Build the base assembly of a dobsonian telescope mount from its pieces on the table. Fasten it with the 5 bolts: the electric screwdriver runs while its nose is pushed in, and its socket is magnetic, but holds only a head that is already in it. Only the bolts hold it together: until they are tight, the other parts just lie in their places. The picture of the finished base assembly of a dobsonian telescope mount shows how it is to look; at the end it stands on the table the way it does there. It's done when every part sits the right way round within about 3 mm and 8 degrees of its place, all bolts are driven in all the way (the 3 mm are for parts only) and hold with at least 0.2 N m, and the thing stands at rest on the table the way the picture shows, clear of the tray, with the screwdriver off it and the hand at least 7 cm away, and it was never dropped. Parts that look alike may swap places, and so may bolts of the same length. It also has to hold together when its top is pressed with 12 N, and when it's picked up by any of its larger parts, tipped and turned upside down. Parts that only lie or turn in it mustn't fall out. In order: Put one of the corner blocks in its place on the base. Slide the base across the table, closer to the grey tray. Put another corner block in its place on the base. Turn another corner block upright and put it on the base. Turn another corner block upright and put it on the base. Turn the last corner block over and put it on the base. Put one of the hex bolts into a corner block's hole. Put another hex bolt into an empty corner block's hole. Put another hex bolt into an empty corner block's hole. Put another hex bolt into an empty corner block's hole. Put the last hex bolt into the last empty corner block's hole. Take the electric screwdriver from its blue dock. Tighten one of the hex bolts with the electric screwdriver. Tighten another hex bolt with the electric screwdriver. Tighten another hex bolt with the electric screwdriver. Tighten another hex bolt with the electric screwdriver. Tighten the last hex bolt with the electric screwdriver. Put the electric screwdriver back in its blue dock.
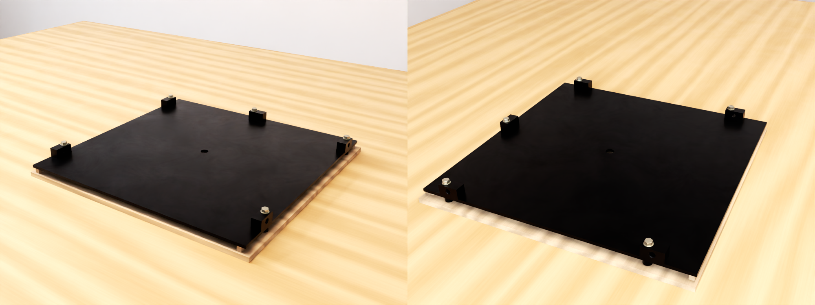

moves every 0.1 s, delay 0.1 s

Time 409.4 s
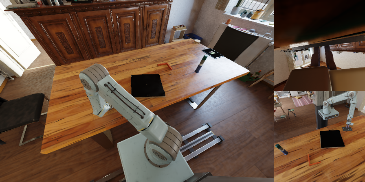C550 R454680376534559573409501541009e456571332

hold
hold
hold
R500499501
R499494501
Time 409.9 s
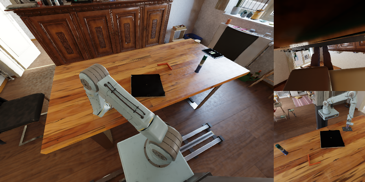C550 R454680376534559573409501541008e456571332

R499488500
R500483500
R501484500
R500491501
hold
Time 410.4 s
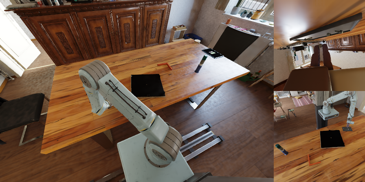C550 R454674376534559573409500541008e458566331

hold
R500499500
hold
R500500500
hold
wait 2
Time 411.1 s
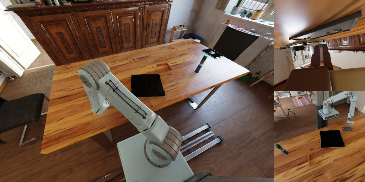C550 R454673376534559573409501541008e458565331

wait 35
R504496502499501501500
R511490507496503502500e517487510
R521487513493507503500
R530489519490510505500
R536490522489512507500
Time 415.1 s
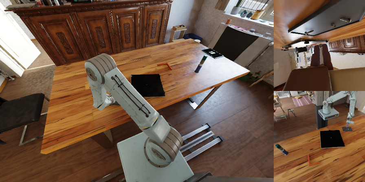C550 R460670380537565567412501548008e465560334

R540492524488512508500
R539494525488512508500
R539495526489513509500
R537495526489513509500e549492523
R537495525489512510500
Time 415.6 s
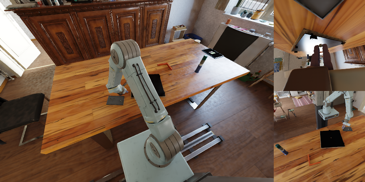C550 R481666393538583542426500567008e489552346

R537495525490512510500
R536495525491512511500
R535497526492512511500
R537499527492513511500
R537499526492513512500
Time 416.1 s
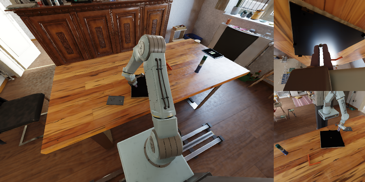C550 R501664407527594519443500582008e515551356

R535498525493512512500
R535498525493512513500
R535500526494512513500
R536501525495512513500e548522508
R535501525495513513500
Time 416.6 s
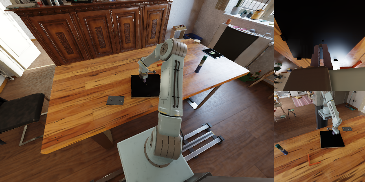C550 R521663420506600503463500593008e542558363

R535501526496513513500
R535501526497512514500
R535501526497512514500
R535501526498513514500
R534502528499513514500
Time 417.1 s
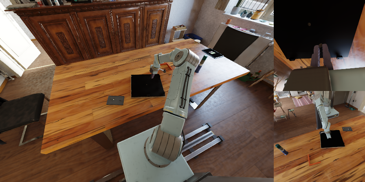C550 R540663434481598498486500599008e563572365

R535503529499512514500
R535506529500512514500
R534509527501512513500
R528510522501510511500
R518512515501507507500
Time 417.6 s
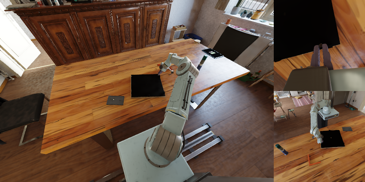C550 R557665448458591504507499600008e575594369

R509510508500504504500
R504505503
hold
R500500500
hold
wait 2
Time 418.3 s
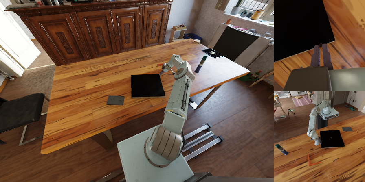C550 R562669452452587507514500599008e575604371

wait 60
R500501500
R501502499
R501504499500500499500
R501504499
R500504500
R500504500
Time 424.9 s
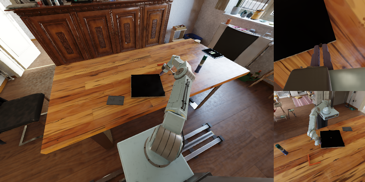C550 R563671452453588507514500599008e575604370

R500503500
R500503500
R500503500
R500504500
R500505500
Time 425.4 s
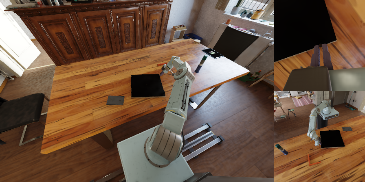C550 R563673452453588507514499599008e575605371

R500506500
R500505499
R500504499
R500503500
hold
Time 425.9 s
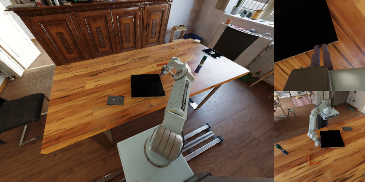C550 R563675452453588507514499599008e575607371

hold
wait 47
R500500500500500500514
R500500500500500500504
hold
hold
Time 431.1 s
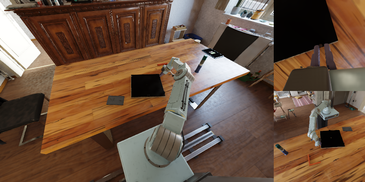C550 R563675452452588507514499599011e575607371

R500500500500500500503
R500499499
R500498498
R500494499
R499490500
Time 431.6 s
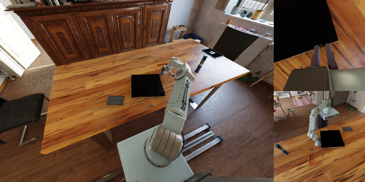C550 R563675451453588507514499599015e576606370

R499487500
R500486499
R500490499
R500496500
hold
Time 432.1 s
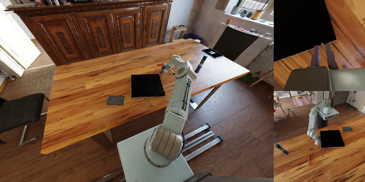C550 R562669451453588507514499599015e576602370

hold
hold
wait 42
R497497497500498499500
R491491492499495496500
R483487486499492493500
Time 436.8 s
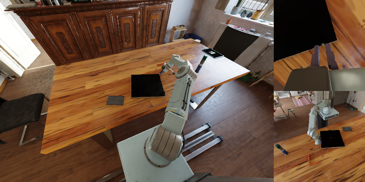C550 R561668450453588506512499599015e576601369

R474488479500489490500e496463493
R470491475500487489500
R469493474500486488500
R468495475501486488503
R468496476502486488503
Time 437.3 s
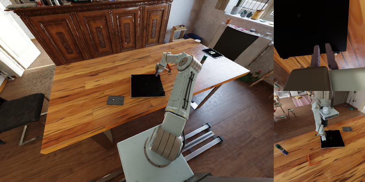C550 R547663438471596497489499599015e572582366

R469498476502486488495
R469499476503486488500
R469499475504486488500
R469500476504486489500
R468500476504485489500
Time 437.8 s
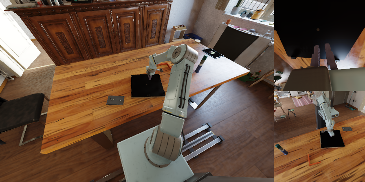C550 R529662425494600499464499593014e558566364

R470500477505486489500
R469500477506486489500
R468500476507486490500
R469501477507486490500e463483491
R469501477508486490500
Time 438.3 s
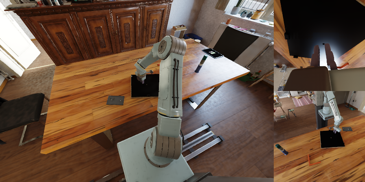C550 R513662413513599510440499580014e539554360

R468502477508486491500
R467502477508486492500
R467502478509486492500
R466501479510486492500
R465501478510486493500
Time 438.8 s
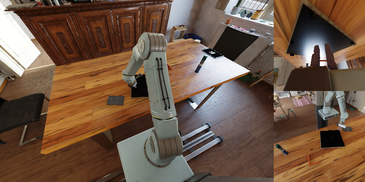C550 R495663401523592530421500561014e515548353

R466503477510486493500e460499484
R466503477511486494500
R465503477511486494500
R466503478511486495500
R466504478512486496500
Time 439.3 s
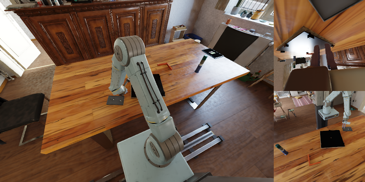C550 R478664390523582552409500541014e493547345

R465504478512486496500
R465506477512486497500
R466508478512486498500
R466510479512486498500e465520487
R472512483509489499500
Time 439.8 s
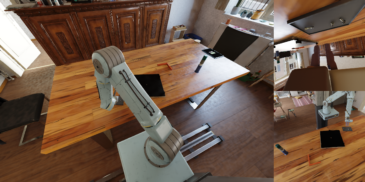C550 R457668377510566575401500513014e473554336

R480513488506492499500
R489510493504496500500
hold
R499501500
hold
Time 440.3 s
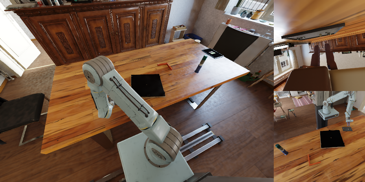C550 R450672372503559581400500503014e463562333

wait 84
R500501502
R501504508
R501508513500499500500
R501510515
R500510515
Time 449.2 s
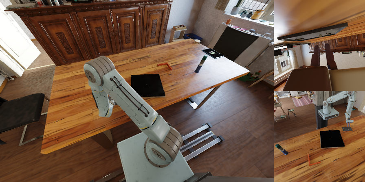C550 R450674375502559581400500503014e463564335

R500511515
R501512511
R500511506
R500508502
hold
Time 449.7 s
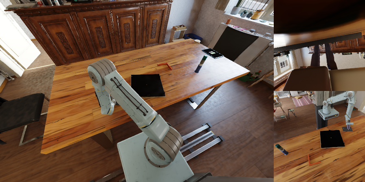C550 R450680382502559581400500503014e462569339

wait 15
R499501500
R499500500500499499493
R499500500500499499493
R499501500500500500488
hold
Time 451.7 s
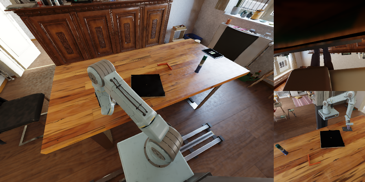C550 R450681382502559581400501502009e462570339

hold
hold
R500498500
R501493500
R501487500
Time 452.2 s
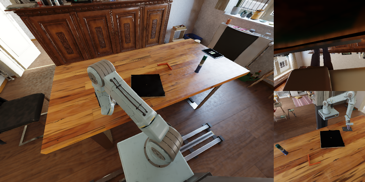C550 R450681382502559581400500502008e462570339

R500483499
R500484499
hold
hold
hold
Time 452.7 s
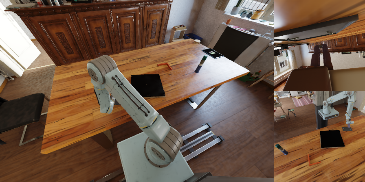C550 R450674382502559581400500502008e465564337

hold
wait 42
R502497500499500500500
R508491501496502500500
R516487502492504500500
R524488503488505501500
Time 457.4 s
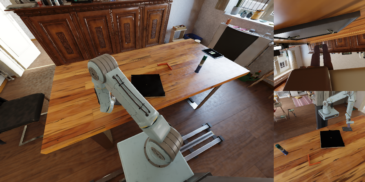C550 R451672382503561579400501503008e467561337

R529491504485506501500
R532492504483507501500
R533494503483508502500
R533496503483508503500
R533497503483508503500
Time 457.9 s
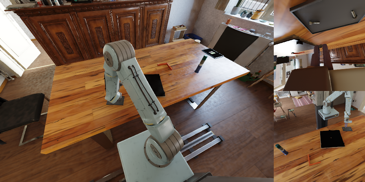C550 R467667383509580560401500515008e485549341

R534497503483508503500
R533498503484507503500e533491507
R530499503485507504500
R530498503485507504500
R529498502486507505500
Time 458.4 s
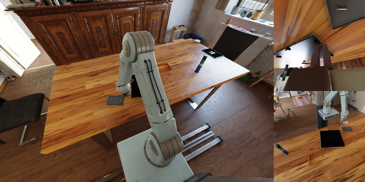C550 R484666385510594532404500528008e503543345

R529498502486507505500
R529499503485506505500
R529500503485506506500
R530500503485507507500
R530499502485507507500
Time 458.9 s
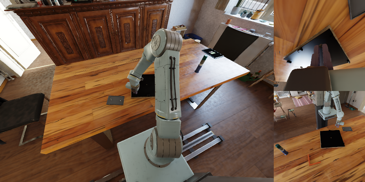C550 R500665386502600506408500540008e532546353

R531500503484507507500
R530501503485507508500
R530502503485508508500
R529502504486507508500
R530505504486507509500
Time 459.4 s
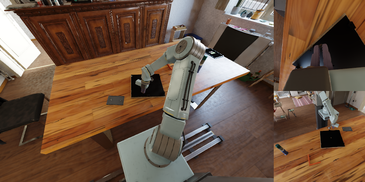C550 R516665387487597479415500552008e559556356

R529507504487507508500
R522509503490505506500
R514511501494503504500
R507508500497502502500
R503503500499501501500
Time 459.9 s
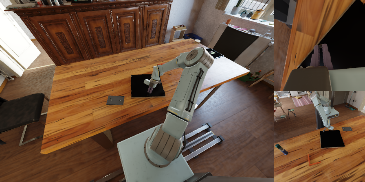C550 R528668389472589463420500560008e574568357

hold
hold
hold
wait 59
R500501500
R500503499
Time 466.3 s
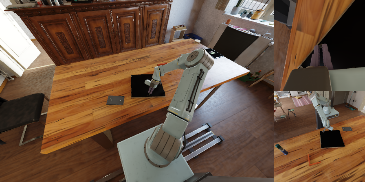C550 R530669389471588462421500561008e575569358

R499504499
R499504500
R499504500
R499504500
R500503500
